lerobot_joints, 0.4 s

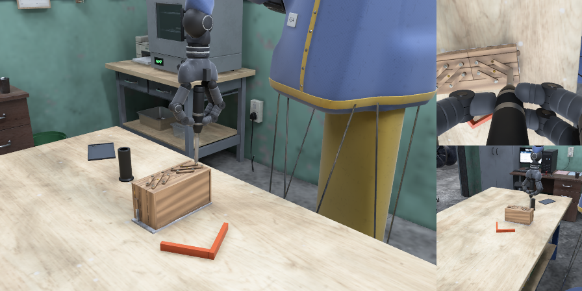R joints 107 12 -104 124 -70 4 9, 545 102 234, 5 6 -100, -98 -20 -6, 15, tips 0 -24 159, 15 15 158, -15 13 160. Torso joints 715. Base. Camera 939 1100 593, -39 -85 -37, -91 41 0
{"j1.pos": 107.5, "j2.pos": 12.4, "j3.pos": -104.5, "j4.pos": 123.7, "j5.pos": -69.6, "j6.pos": 4.4, "j7.pos": 9.0, "grip.pos": 10, "thumb_x.pos": 0.0, "thumb_y.pos": -23.7, "thumb_z.pos": 158.8, "index_x.pos": 15.2, "index_y.pos": 15.0, "index_z.pos": 158.2, "middle_x.pos": -15.2, "middle_y.pos": 13.4, "middle_z.pos": 159.5, "t1.pos": 714.8, "forward.pos": 0.0, "left.pos": 0.0, "turn_left.pos": 0.0}

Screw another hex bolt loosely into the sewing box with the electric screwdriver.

{"j1.pos": 107.2, "j2.pos": 12.4, "j3.pos": -104.6, "j4.pos": 123.6, "j5.pos": -69.5, "j6.pos": 4.2, "j7.pos": 8.8, "grip.pos": 0, "thumb_x.pos": 0.0, "thumb_y.pos": -10.9, "thumb_z.pos": 152.2, "index_x.pos": 15.2, "index_y.pos": 6.0, "index_z.pos": 154.4, "middle_x.pos": -15.2, "middle_y.pos": 3.5, "middle_z.pos": 154.0, "t1.pos": 714.6, "forward.pos": 0.0, "left.pos": 0.0, "turn_left.pos": 0.0}
